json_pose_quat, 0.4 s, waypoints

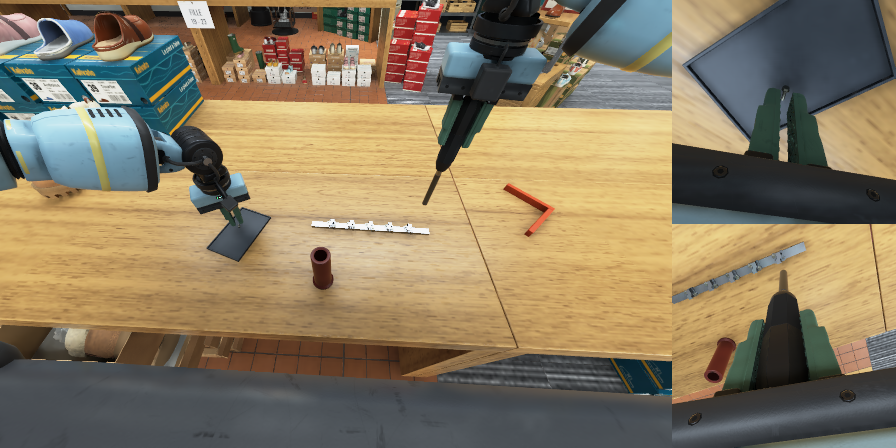R 560 -179 1041, -2 1 -100, -17 -99 -1, 27. L 558 281 793, 0 0 -100, -47 88 0, 8. Base. Camera 202 4 1259, 60 3 -80, 5 -100 0
{"right": {"position": [0.560, -0.179, 1.041], "rotation": [0.004, -0.996, 0.085, 0.010], "gripper": 0.027}, "left": {"position": [0.558, 0.281, 0.793], "rotation": [0.001, -0.241, 0.970, 0.000], "gripper": 0.008}, "base": [0.000, 0.000, 0.000]}

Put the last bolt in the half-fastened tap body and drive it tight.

{"right": {"position": [0.560, -0.179, 1.042], "gripper": 0.000}, "left": {"position": [0.565, 0.284, 0.793], "gripper": 0.018}}
